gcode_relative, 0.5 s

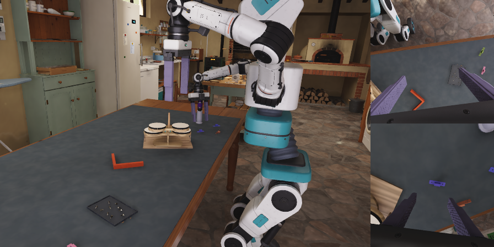R 446 -325 845, -18 20 -96, -70 -72 -2, 76. L 327 429 1147, 0 0 -100, 0 100 0, 128. Base. Camera 24 1240 1311, 30 -91 -29, -94 -33 4

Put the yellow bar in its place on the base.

T1 G91 G1 X2.8 Y-11.6 Z-29.6 A-0.4 B0.5 C-1.2 S79.2
